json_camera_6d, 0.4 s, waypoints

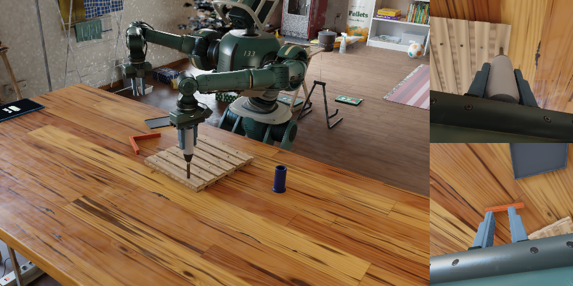R -314 -210 1823, -1 89 45, 90 -19 39, 23. L -90 2 1471, -1 90 44, -78 27 -57, 37. Base. Camera 1592, 2 -89 -45
{"right": {"position": [-0.314, -0.210, 1.823], "rotation": [-0.431, -0.411, 0.803, 0.902, -0.186, 0.389], "gripper": 0.023}, "left": {"position": [-0.090, 0.002, 1.471], "rotation": [0.631, 0.349, -0.693, -0.776, 0.270, -0.570], "gripper": 0.037}, "base": [0.000, 0.000, 0.000]}

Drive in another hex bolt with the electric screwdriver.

{"right": {"position": [-0.315, -0.210, 1.823], "rotation": [-0.434, -0.408, 0.803, 0.901, -0.187, 0.392], "gripper": 0.023}, "left": {"position": [-0.090, 0.006, 1.473], "rotation": [0.631, 0.351, -0.692, -0.776, 0.270, -0.570], "gripper": 0.000}, "base": [0.000, 0.000, 0.000]}
